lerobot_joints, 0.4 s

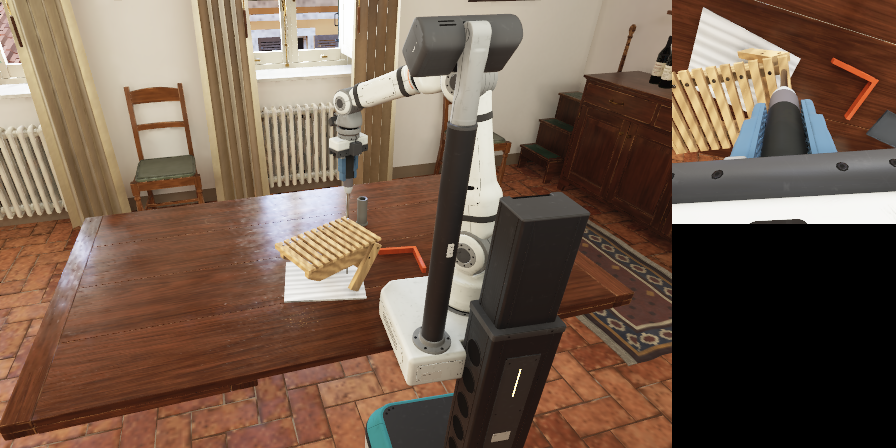R joints -35 7 107 0 66 9, 420 251 320, 0 1 -100, 43 -90 -1, 31. Torso joints 455. Base. Camera -795 508 874, 85 -15 -50, -18 -98 0
{"j1.pos": -34.7, "j2.pos": 6.9, "j3.pos": 106.9, "j4.pos": 0.4, "j5.pos": 66.2, "j6.pos": 9.1, "grip.pos": 28, "t1.pos": 455.0, "forward.pos": 0.0, "left.pos": 0.0, "turn_left.pos": 0.0}

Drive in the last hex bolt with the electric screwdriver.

{"j1.pos": -34.7, "j2.pos": 7.1, "j3.pos": 107.2, "j4.pos": 0.1, "j5.pos": 65.7, "j6.pos": 9.2, "grip.pos": 0, "t1.pos": 454.8, "forward.pos": -0.1, "left.pos": 0.0, "turn_left.pos": 0.0}
